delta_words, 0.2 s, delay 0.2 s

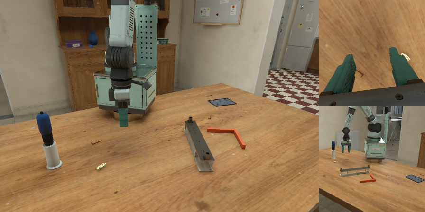R -125 335 645, 0 100 -2, 16 -2 -99, 58. Camera 472, 1 40 92, 100 -2 0

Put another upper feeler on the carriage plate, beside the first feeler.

R left 31 down 2 away 1 cw 29
